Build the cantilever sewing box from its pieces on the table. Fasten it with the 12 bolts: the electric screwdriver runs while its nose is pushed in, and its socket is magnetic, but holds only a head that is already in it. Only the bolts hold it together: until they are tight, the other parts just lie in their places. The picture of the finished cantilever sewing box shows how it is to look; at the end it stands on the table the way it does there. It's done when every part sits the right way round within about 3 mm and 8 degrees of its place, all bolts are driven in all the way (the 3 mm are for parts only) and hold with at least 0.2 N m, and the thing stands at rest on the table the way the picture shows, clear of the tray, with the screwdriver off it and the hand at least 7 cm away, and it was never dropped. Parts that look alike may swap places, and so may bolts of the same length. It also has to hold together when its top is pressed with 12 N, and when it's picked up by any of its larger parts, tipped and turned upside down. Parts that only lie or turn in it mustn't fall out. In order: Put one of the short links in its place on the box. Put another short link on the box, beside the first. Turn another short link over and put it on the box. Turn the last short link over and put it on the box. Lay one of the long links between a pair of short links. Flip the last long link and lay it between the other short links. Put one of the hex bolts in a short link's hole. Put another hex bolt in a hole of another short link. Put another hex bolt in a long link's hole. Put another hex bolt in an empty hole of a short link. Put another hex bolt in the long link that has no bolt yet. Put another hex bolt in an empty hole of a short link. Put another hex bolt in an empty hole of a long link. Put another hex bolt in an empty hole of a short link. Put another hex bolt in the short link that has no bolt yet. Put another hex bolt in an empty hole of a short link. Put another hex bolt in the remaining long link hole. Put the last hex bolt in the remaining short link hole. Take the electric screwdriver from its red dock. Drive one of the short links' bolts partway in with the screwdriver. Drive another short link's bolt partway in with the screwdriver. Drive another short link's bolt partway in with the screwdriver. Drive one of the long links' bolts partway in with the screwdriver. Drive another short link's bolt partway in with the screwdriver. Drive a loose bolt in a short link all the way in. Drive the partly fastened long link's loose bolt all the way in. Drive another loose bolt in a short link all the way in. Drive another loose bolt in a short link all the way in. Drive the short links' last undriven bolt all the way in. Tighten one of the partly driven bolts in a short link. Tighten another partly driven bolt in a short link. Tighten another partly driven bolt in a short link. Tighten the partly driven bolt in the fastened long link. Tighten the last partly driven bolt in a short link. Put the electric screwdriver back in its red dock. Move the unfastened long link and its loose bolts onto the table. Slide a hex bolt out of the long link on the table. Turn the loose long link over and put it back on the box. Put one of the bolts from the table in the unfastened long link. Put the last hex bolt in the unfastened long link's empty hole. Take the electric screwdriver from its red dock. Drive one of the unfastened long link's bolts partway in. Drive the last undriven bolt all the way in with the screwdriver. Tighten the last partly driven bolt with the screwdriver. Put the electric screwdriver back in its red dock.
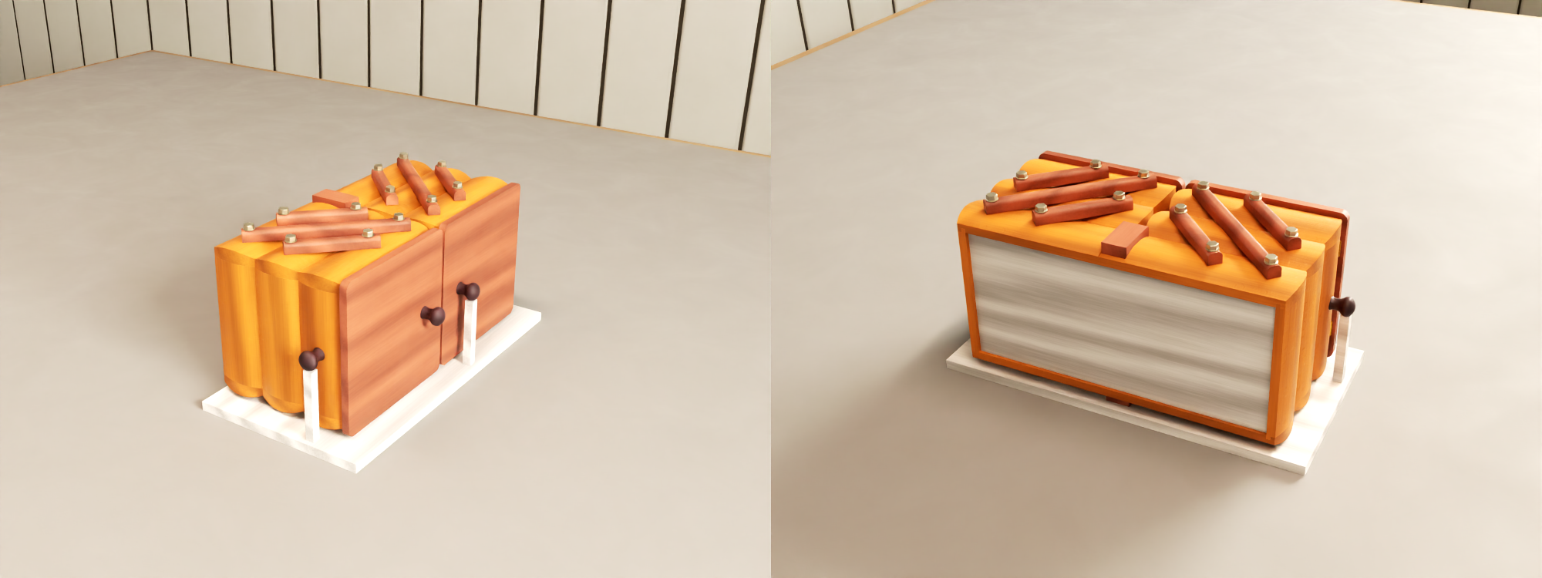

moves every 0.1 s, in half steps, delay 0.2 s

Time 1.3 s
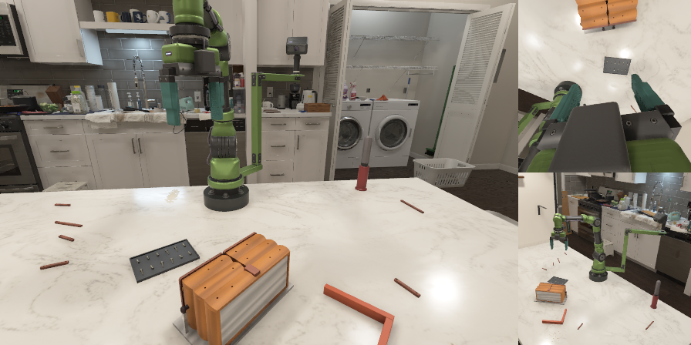C519 R468521378500600500437500422094e469477455

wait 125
R500498500
R500490500
R502480500
R516474497500504500500
R533472494500508498460
R559478491500512498460
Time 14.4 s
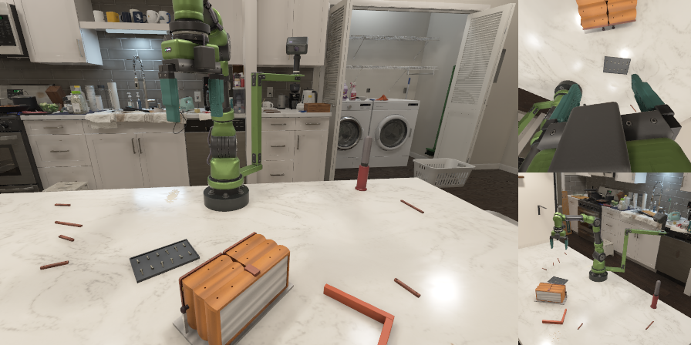C519 R469517378500600500437500422094e469477454

R585490488500512498460
R597500486500512498460
R597508486500512498460
R597514484498512498471
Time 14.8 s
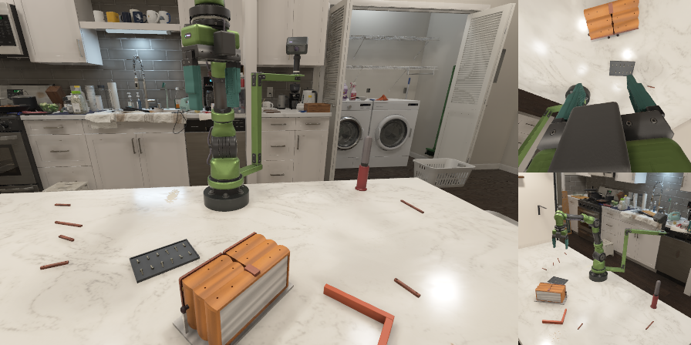C519 R481514376501600500432500427071e471478451

R597520484498512498500
R595524484500510498500
R595526486500510498500
R595530488500510498500
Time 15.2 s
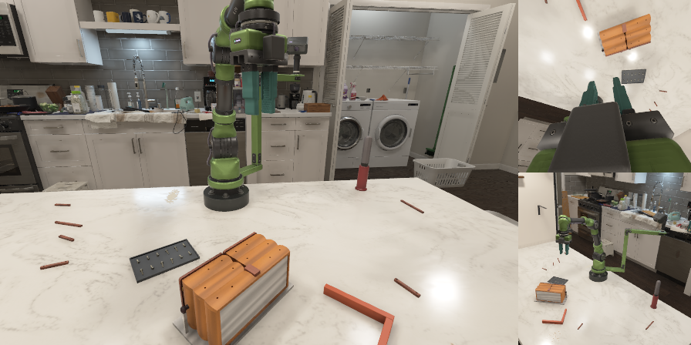C519 R502517373502600499425500434028e476480444

R596534490500510498500
R594540491498510498500
R592544489498510498500
R587548488499508496500
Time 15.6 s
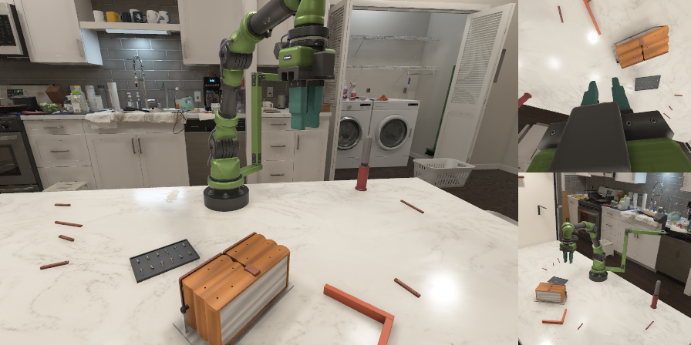C519 R523523370502600499420501440028e485484437

R583552489499508496500
R581554489498510498500
R577558488498510498500
R573564486500508498500
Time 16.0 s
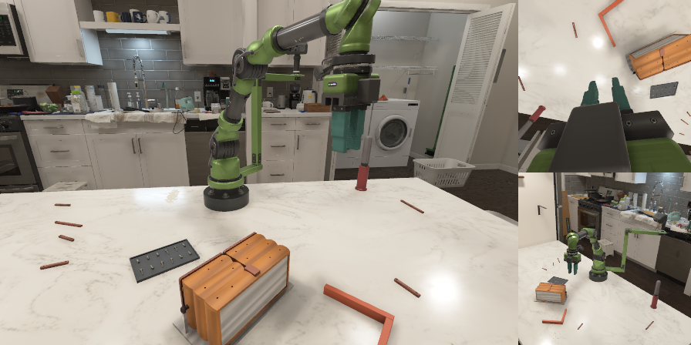C519 R543534368503600498416502446028e494491430

R569568487500508498500
R565574490498508498500
R563580490498506498500
R557584491500506498500
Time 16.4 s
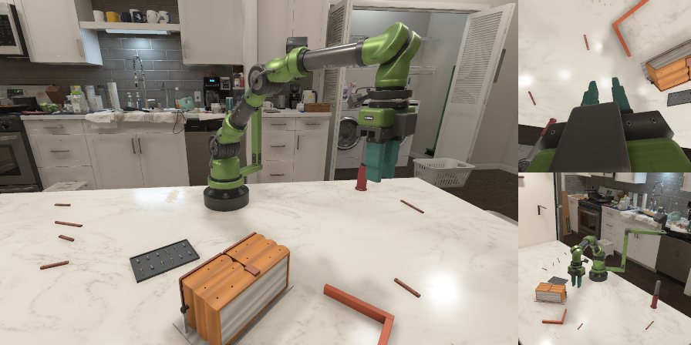C519 R561550365504600497412502452028e507503423

R551588492500506498500
R543590492498506498500
R535594493498506498500
R527596493498506498500
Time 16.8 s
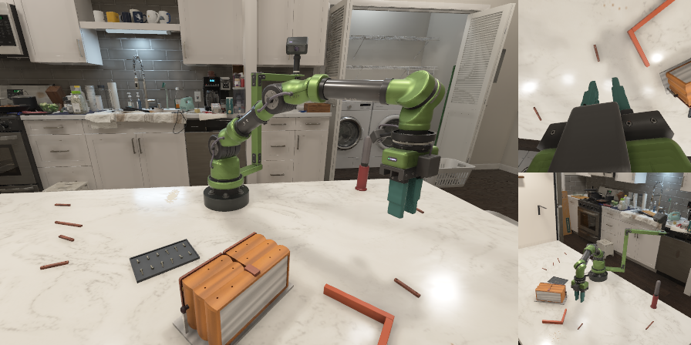C519 R572566364504600497410502456028e514512420

R522598498500504498500
R514588499500504498500
R508574501
R504554501
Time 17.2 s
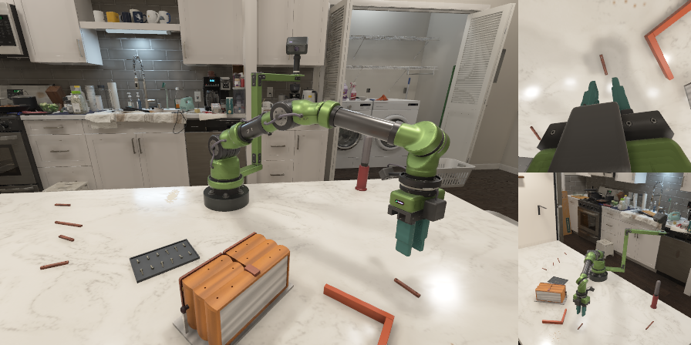C519 R579590363505600496408503460028e519523417

R502540502500502500500
R502522500
hold
hold
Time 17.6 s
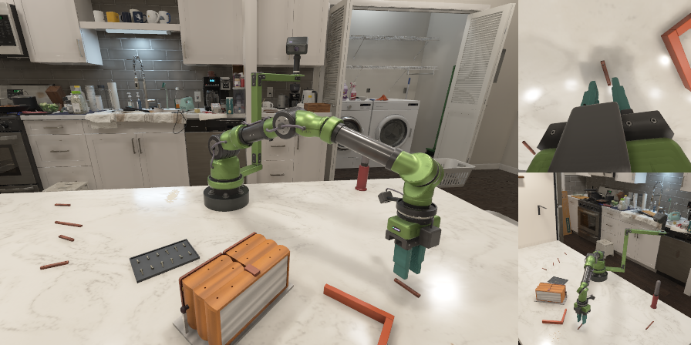C519 R580600363505600496408503462028e520526417

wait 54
R500500500500500500492
R498506498502494502500
R495514497505490505500
R493518495505486507500
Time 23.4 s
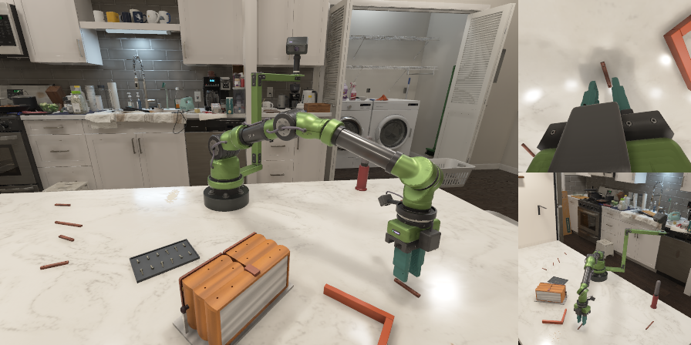C519 R580601363505600495408503462028e520527416

R493518497505486507500
R496518499503490506500
R500516500
R502512500
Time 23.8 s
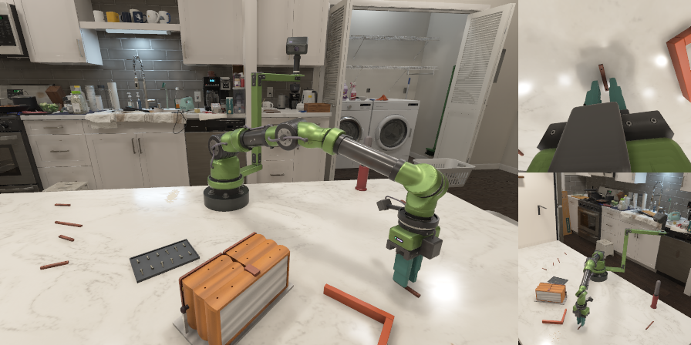C519 R578604362501600500411500453020e522534415

R502508500
R500504500
hold
hold
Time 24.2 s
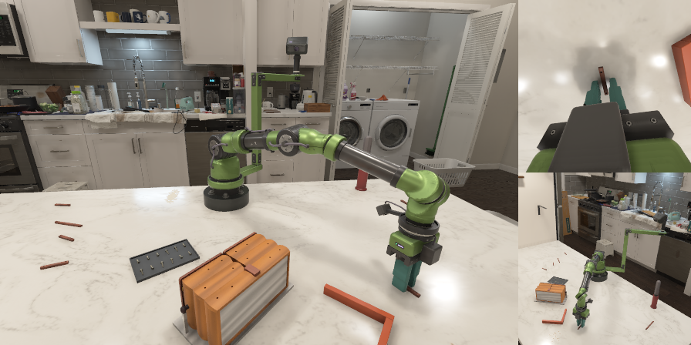C519 R579607362499600500412499452020e523537415

R500500500500500500480
hold
hold
hold
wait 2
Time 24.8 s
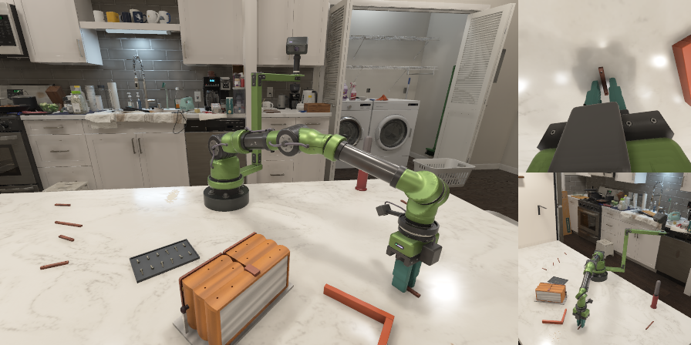C519 R579607362500600500412499452007e522537415

hold
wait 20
R500496500
R500488500
R498474500500506500500
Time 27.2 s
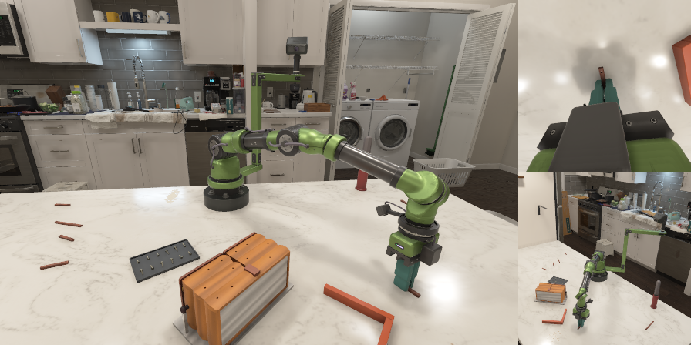C519 R578607362499600500412499452007e522537415

R494460499500514500500
R476444500500528500500
R456428502502542500500e462414503
R440424503502552500500
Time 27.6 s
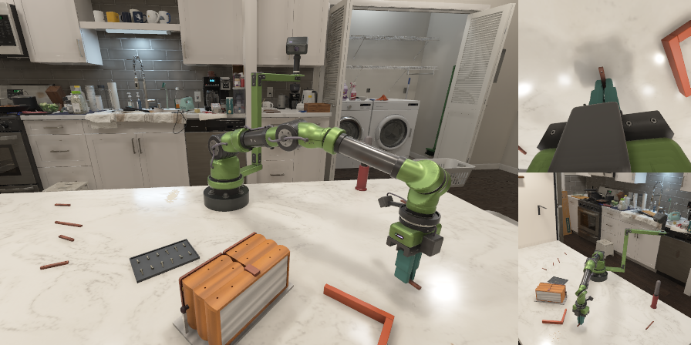C519 R577601362500600500409500459007e522534415

R427434503500556500500
R419446503500556502500
R413454502500558502500
R408460499500558500500
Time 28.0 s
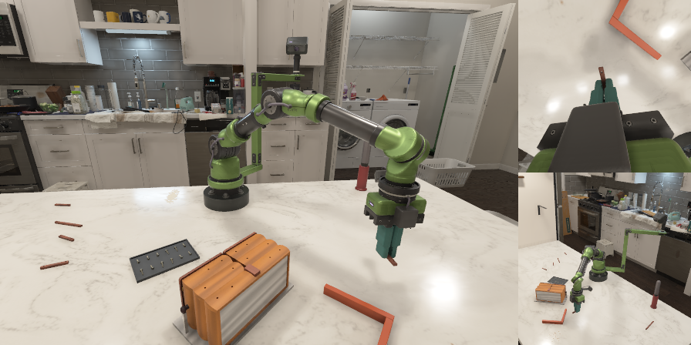C519 R561584363500600500400500502007e510509419

R408466499502556500500
R406472499502558502500
R407476501500558502500
R409478501500556500500
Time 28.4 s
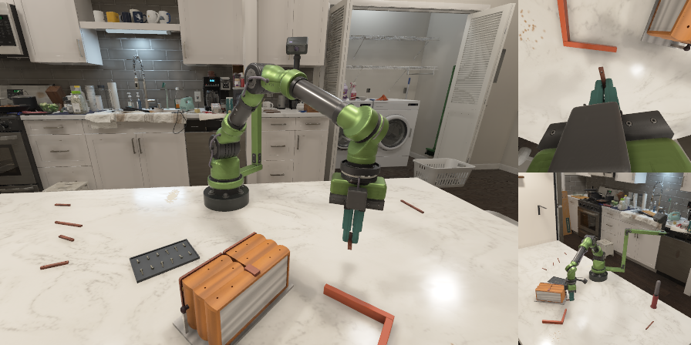C519 R543577363500600500408500540007e501499423

R409482501500556500500
R409486503500558502500
R411492500500558502500
R417498501500556500500
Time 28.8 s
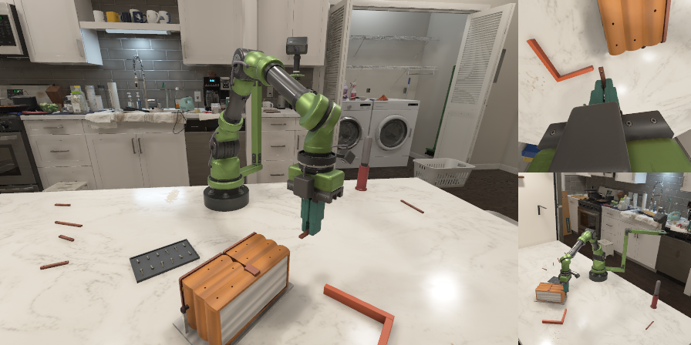C519 R521572363500600500438500579007e491489431

R421504502500556500500
R433510502500552500500
R450516503500544500500
R470518504500532502500
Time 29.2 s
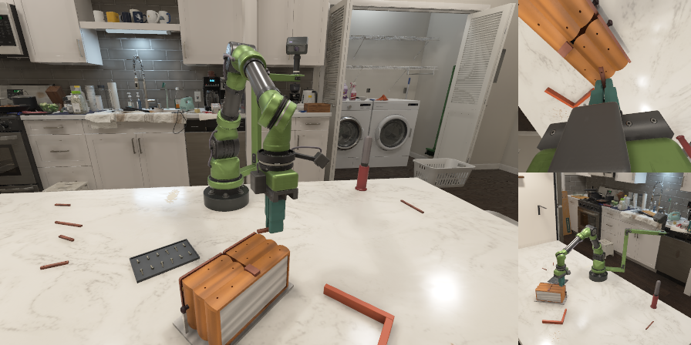C519 R504573363500600500476500597007e486486434

R488520500500522502500
R498520498
R500516500500502500500
R500510500
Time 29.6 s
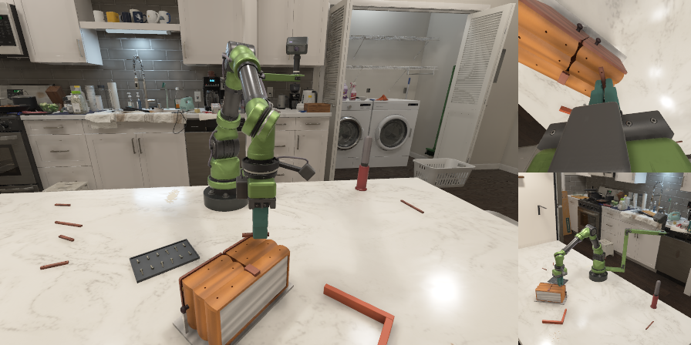C519 R500577364500600500494500600007e486486433

R500504500
hold
hold
hold
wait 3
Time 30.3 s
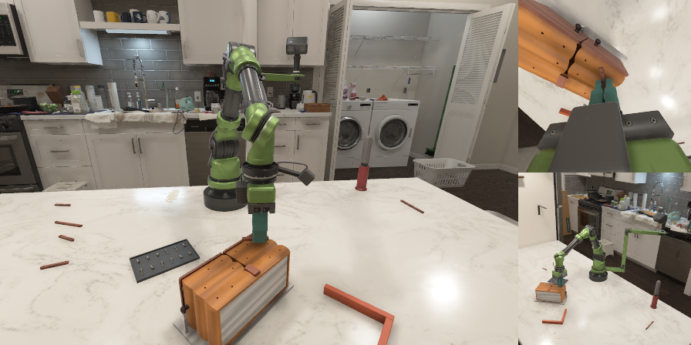C519 R500579364500600500494500600007e487487432

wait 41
R502504500
R504510499
R504510499
R502508500
R502506500
R500506500
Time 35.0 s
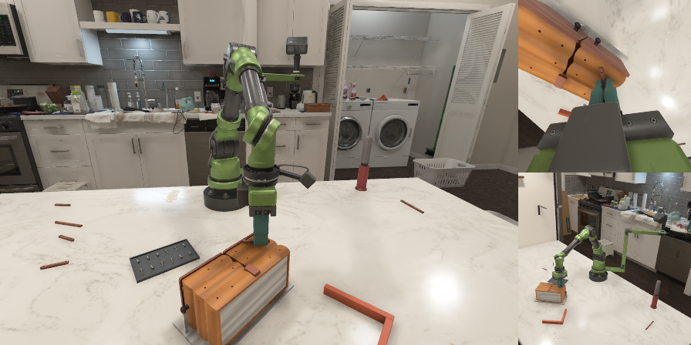C519 R500580363500600500494500600007e487487432

hold
hold
hold
hold
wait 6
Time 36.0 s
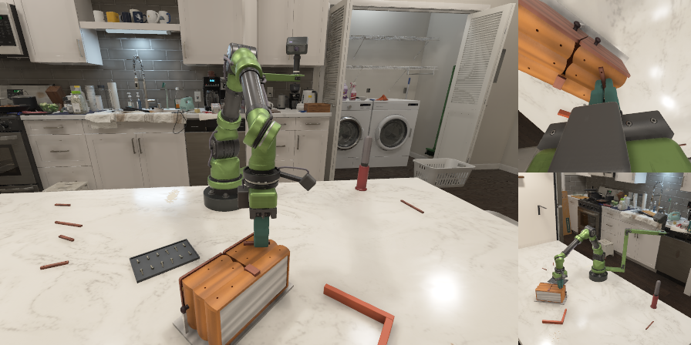C519 R500581363500600500494500600007e487488431

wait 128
R500502500500500500515
R500502500500500500506
hold
hold
R500496498
R500484500
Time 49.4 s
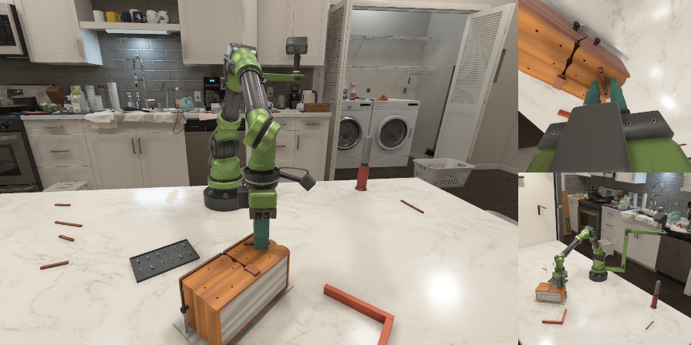C519 R500581364500600500494500600021e487488431

R492472501500500502515
R478464504499498506500
R455464508499496508500
R426470516500496510500
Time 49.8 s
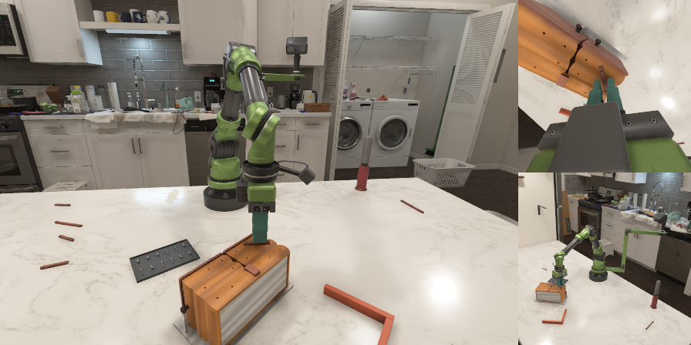C519 R499577364498600500493500600013e487487432

R406478519500496512500
R402482520498496513500
R400484519498496513500
R400486521500496512500
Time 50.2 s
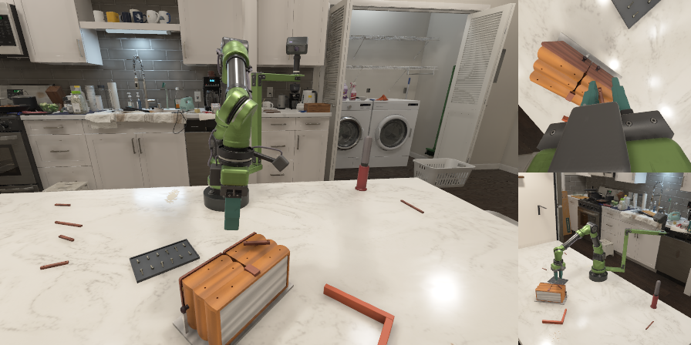C519 R479571368489599499490500599028e481482440

R398490521500496512500
R400492523498496513500
R401494525498496513500
R400496523498496513500
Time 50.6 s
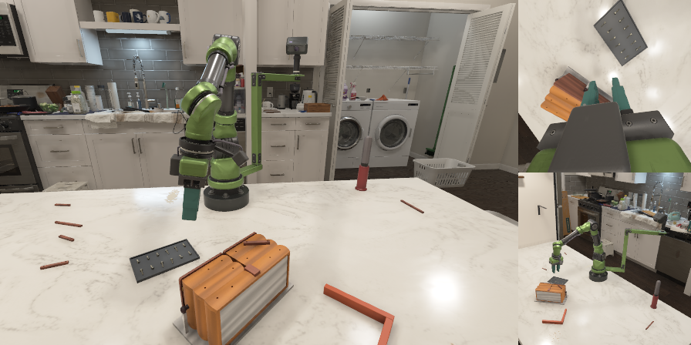C519 R457568372481598497487500599028e475480444

R400498521498496513500
R400496521498496513500
R406496519498496513500
R415496514498498511500
